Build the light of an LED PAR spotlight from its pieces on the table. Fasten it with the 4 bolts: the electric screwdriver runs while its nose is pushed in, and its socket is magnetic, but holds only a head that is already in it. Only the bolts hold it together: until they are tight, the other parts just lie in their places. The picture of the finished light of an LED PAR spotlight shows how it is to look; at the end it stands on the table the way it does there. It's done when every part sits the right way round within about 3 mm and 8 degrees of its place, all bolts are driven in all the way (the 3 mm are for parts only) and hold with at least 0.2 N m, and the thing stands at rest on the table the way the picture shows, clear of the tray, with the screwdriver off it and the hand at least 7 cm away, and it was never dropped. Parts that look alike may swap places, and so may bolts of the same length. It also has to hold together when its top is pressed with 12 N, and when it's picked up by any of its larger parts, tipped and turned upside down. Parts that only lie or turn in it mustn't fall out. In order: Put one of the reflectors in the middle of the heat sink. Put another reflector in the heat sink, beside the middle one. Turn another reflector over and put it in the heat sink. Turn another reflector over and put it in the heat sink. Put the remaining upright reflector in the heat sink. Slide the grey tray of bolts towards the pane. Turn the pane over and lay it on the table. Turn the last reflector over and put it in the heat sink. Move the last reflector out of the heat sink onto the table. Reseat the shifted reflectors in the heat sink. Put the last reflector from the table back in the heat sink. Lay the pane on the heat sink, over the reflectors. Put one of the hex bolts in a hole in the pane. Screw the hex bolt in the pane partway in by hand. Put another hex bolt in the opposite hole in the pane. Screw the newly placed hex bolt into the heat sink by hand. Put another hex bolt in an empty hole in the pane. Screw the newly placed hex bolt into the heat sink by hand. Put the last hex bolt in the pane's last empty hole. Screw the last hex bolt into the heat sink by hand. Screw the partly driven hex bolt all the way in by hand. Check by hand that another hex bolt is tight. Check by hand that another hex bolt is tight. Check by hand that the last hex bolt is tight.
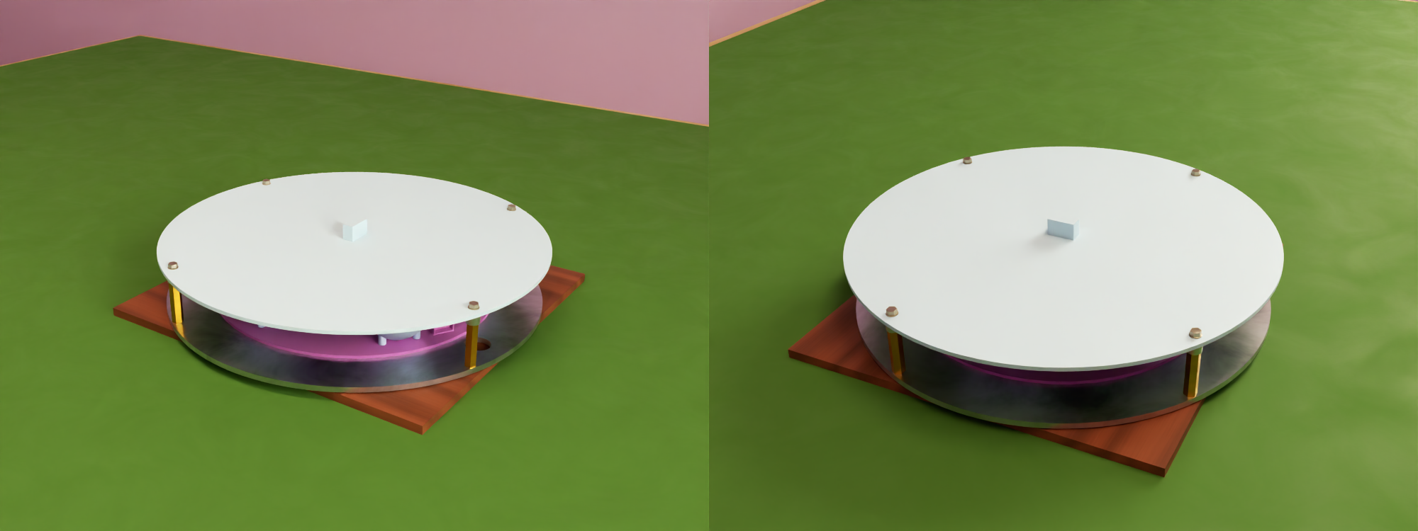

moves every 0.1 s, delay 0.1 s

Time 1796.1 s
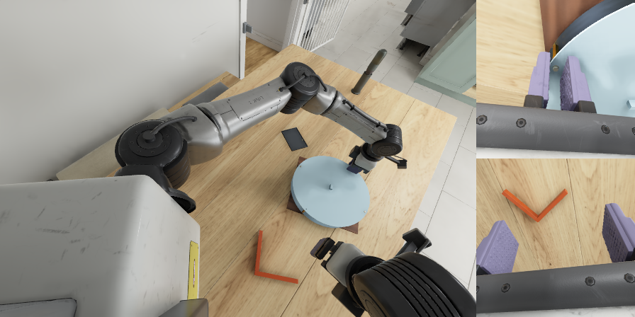C560 R550604246513598512570500428094e568576165 L611657327502600500462500407016e537581349

L500500500500444500500e501499500
L500500500500443500500
L500500500500444500500
L500500500500444500500e500497500
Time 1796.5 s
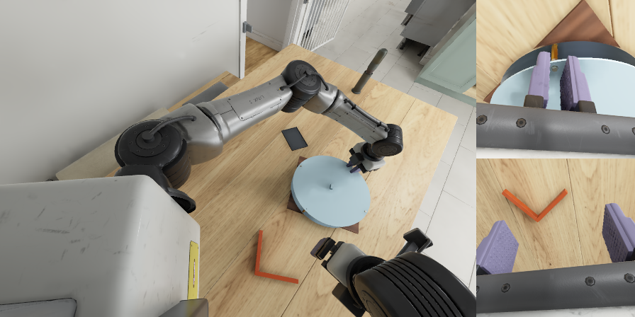C560 R550603246513598512570500428094e568576165 L611656328501600501541500409016e537580349

L500500501500444500500
L500499500500444500500
L499500500500444500500e500498500
L500501499500444500500
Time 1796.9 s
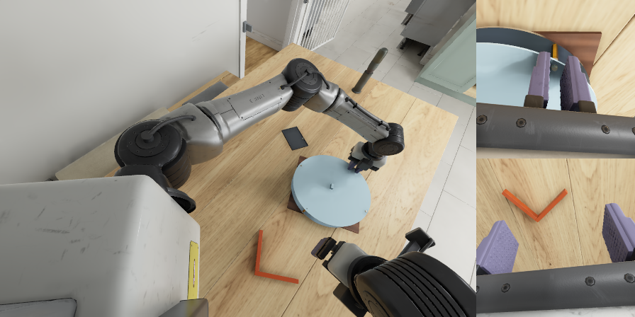C560 R550602246513598512570500428094e568575165 L611656328500600501594500466016e538579349

L501500499500444499500
L500501500500444500500e500499500
L499500501500447500500
L500500501500466500500
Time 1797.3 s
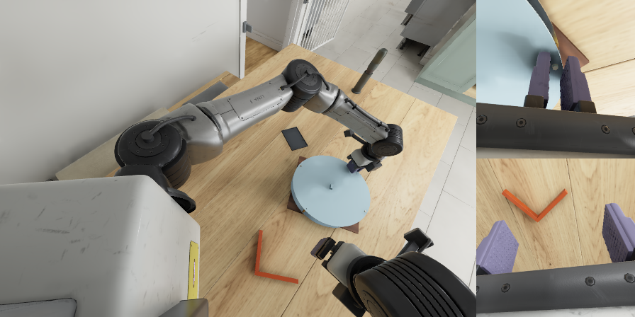C560 R550603246513598512570500428094e568576165 L611656328499600501590500544016e538579349

L500499500500487500500
L500500500500498500500
hold
hold
